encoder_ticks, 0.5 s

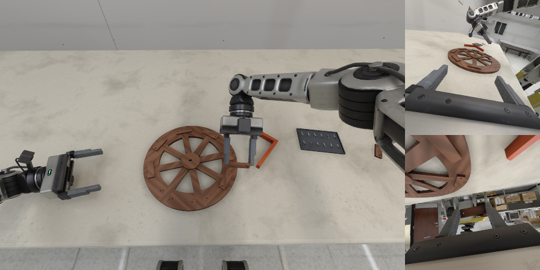R joints 76 12 -115 52 133 -103 35, 363 -101 100, -83 6 -56, -2 -100 -6, 57. L joints 13 62 -53 65 -9 76 -134, 355 309 65, 27 -96 -11, -96 -27 0, 109. Torso joints 444. Base. Head 0 53. Camera 114 0 549, 60 0 -80, 0 -100 0
2914,2182,745,2643,3562,875,2449,57,2196,2757,1441,2789,1942,2916,524,109,444,0,0,2048,2049,2651

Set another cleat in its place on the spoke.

2933,2207,792,2736,3519,897,2189,47,2195,2759,1441,2792,1943,2914,525,109,443,0,0,2048,2048,2651
